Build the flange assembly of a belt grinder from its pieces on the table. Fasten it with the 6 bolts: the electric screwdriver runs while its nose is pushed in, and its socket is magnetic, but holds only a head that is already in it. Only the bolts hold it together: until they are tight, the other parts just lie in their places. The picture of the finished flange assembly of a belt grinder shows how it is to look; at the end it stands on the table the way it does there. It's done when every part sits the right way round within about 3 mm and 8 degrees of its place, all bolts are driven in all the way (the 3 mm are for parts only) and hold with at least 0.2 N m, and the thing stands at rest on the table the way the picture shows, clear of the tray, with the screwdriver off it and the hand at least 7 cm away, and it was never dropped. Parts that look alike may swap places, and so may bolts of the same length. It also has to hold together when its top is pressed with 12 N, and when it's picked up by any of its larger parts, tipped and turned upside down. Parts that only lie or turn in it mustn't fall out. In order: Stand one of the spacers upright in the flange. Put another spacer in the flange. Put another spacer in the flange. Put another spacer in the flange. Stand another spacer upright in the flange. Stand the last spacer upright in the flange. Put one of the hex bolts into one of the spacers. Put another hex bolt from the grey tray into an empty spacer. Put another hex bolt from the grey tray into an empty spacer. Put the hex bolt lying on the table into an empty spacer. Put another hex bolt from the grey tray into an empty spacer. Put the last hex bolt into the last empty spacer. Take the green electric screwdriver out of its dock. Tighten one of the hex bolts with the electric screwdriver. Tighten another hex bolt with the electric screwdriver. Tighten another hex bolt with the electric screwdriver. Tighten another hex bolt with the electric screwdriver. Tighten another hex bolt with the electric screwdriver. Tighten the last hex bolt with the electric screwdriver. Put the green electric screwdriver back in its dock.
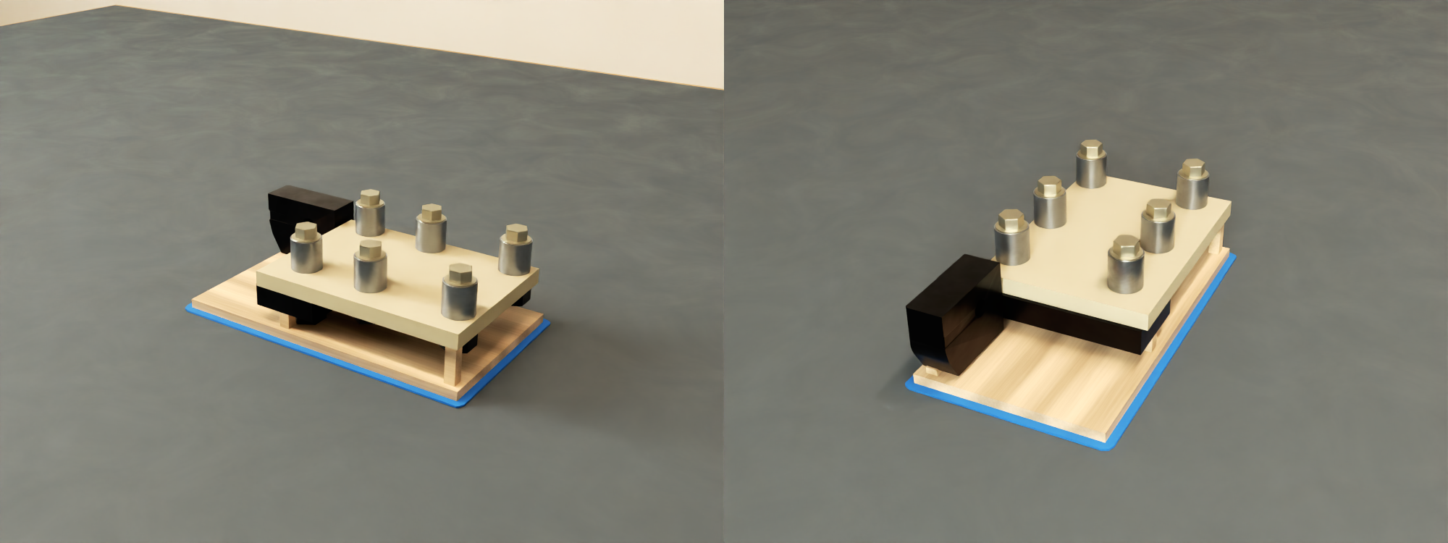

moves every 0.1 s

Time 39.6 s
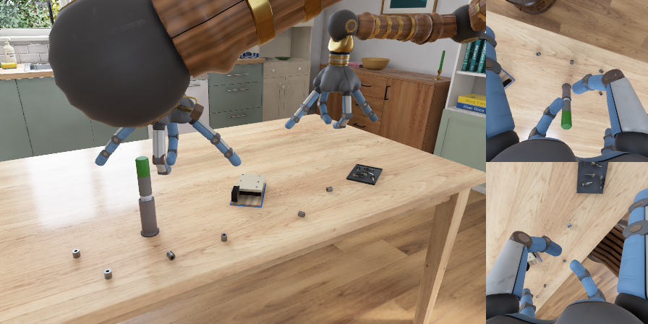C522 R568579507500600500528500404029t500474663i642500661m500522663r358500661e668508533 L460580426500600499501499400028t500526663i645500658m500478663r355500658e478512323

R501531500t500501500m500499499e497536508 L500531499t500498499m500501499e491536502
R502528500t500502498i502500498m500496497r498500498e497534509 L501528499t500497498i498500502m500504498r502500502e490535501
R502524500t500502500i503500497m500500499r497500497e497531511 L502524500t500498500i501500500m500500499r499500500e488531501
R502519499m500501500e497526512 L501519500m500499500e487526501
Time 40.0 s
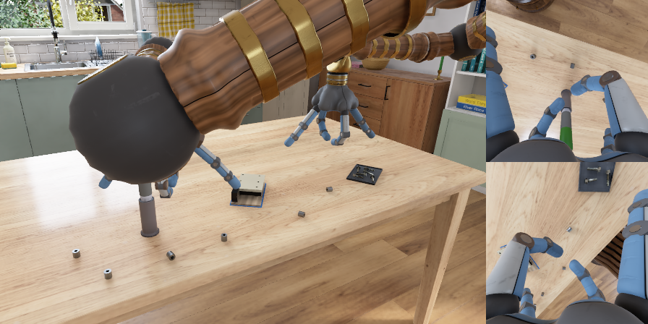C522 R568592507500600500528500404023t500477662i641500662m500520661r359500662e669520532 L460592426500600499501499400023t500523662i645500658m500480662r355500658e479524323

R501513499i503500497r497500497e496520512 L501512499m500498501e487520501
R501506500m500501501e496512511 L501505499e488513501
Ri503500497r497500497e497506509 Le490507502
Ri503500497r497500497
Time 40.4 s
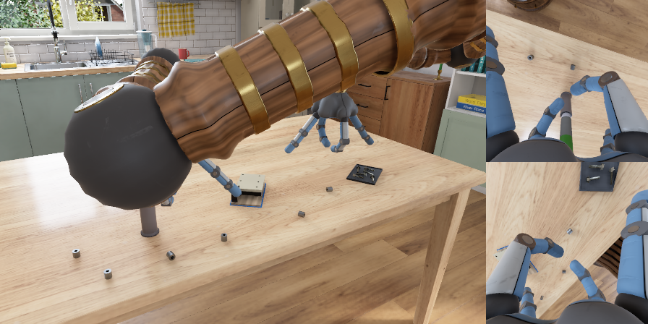C522 R568596507500600500528500404024t500478663i639500663m500522663r361500663e668525534 L460596425500600500501500400024t500522663i646500657m500478663r354500657e477529322

Ri503500497r497500497
Ri503500497r497500497
Ri504500496
Rr495500496
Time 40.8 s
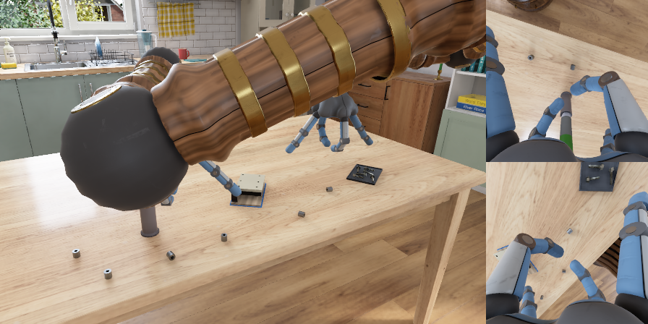C522 R568596507500600500528500404024t500478663i637500665m500522663r363500665e668525535 L460596425500600499501499400024t500522663i646500657m500478663r354500657e476529322

Ri506500495r494500495 L501500500
hold
Rr495500496
Ri505500496r495500496
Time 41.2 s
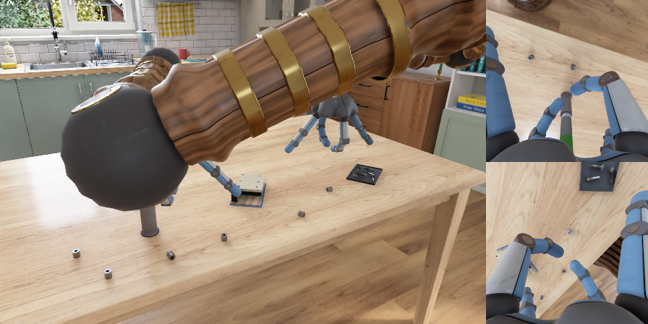C522 R568596507500600500528500404024t500478663i639500664m500522663r360500663e668525535 L460596426500600499501499400024t500522663i646500657m500478663r354500657e476529323

Ri505500496
Ri505500496r495500496
Ri505500496
hold
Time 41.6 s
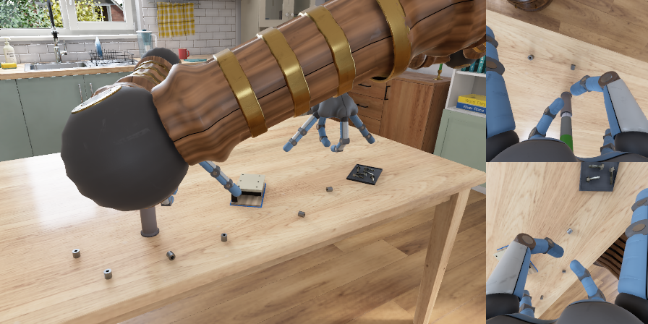C522 R568596507500600500528500404024t500478663i645500659m500522663r355500659e668525535 L460596426500600500501500400024t500522663i646500657m500478663r354500657e476529323

hold
Ri502500498r498500498
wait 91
R501501499
R501506499499500500500
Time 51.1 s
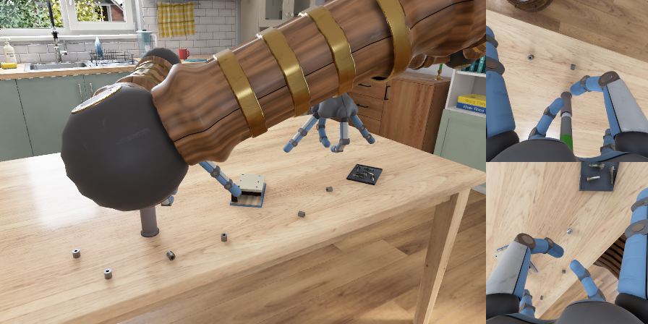C522 R568597507500600500528500404024t500478663i644500659m500522663r356500660e668525535 L460596426500600500501500400024t500522663i646500657m500478663r354500657e476529323

R501512500
R502520500
R502528500
R501535499
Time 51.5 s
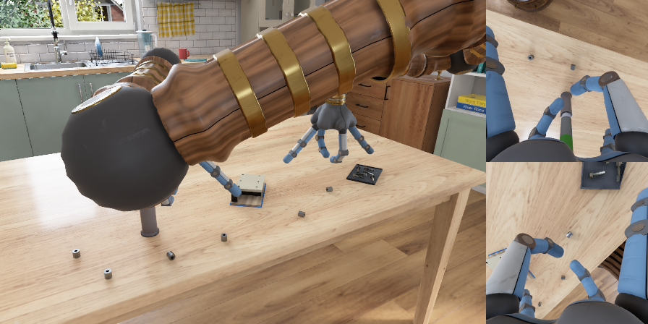C522 R568605507500600499528499404024t500478663i644500659m500522663r356500660e669529533 L460596426500600500501500400024t500522663i646500657m500478663r354500657e476529323

R500537499r497500497
R500533499
R501526499
R501518500
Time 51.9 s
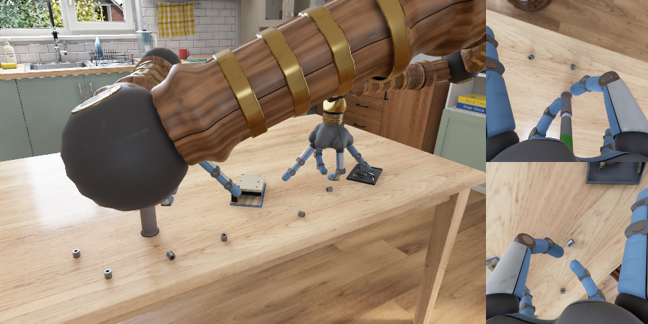C522 R568621507500600499528499404024t500478663i644500659m500522663r356500660e668536530 L460596426500600500501500400024t500522663i646500657m500478663r354500657e476529323

R502511500
R501505500
R501501500
hold
hold
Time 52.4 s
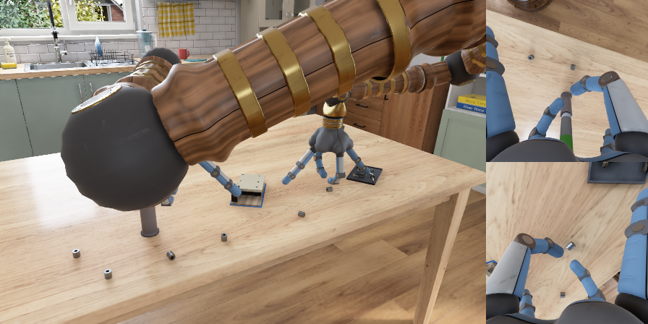C522 R568623507500600499528499404024t500478663i644500659m500522663r356500660e669537529 L460596426500600500501500400024t500522663i646500657m500478663r354500657e476529323

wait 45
R502500499
R505503499501502500500
R507506499501503500500
R505510499500502500500
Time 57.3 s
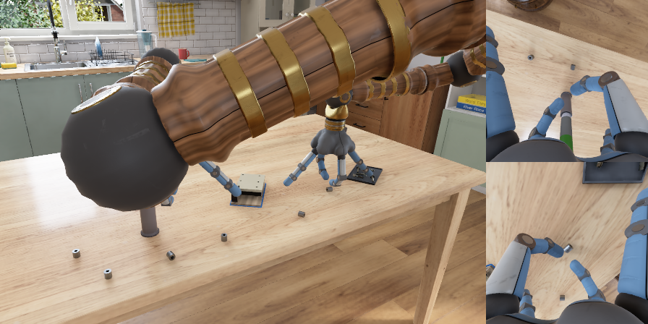C522 R570625507500600500525500403024t500478663i644500659m500522663r356500660e670538528 L460596426500600500501500400024t500522663i646500657m500478663r354500657e476529323

R502512500500501500500
R501513500
R501513499
R502513499
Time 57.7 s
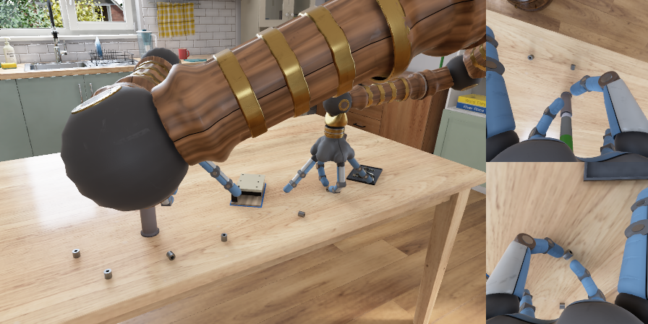C522 R570631507500600500525500403024t500478663i644500659m500522663r356500660e670540527 L460596426500600500501500400024t500522663i646500657m500478663r354500657e476529323

R502511499
R501506500
hold
Rt500503500i502500498m500497500r498500498
Rt500504500m500496500
